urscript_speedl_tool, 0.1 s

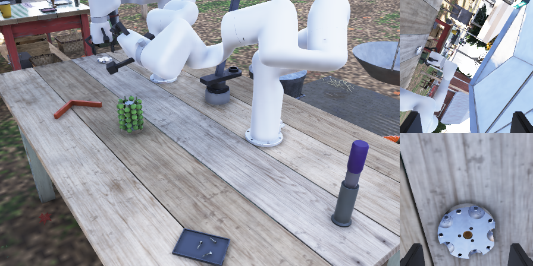R -501 587 1845, 0 100 0, -88 0 -47, 85. L -234 323 1109, -58 0 81, -38 -88 -27, 89. Camera 644, 0 51 86, 100 0 0

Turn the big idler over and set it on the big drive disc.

speedl(in_tool([-0.004, 0.002, 0.095, 0.00, 0.00, 0.00]), a=5) # right
rq_move(11) # right
speedl(in_tool([0.000, 0.000, 0.000, 0.00, 0.00, 0.00]), a=5) # left
rq_move(1) # left
